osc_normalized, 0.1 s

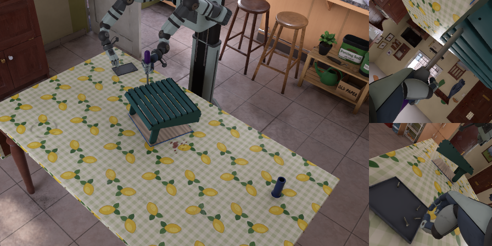R 547 -231 49, -10 4 -99, 30 95 0, 3, tips 15 28 91, 15 51 92, 5 36 62, -8 34 55. L 693 211 301, 64 76 -10, -75 65 8, 0, tips 29 -52 87, 17 -30 59, 5 -29 59, -8 -26 54. Base. Camera 1823 1338 1449, -58 -44 -69, -65 75 7

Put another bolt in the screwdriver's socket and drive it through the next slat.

[0.002, -0.001, -0.001, -0.002, -0.031, 0.108, 0.92, 0.000, 0.000, 0.000, 0.000, 0.000, 0.000, 0.000, 0.000, 0.000, 0.000, 0.000, 0.000, -0.001, 0.000, -0.002, 0.000, 0.000, 0.000, 1.00, 0.000, 0.000, 0.000, 0.000, 0.000, 0.000, 0.000, 0.000, 0.000, 0.000, 0.000, 0.000, 0.000, 0.000, 0.000]
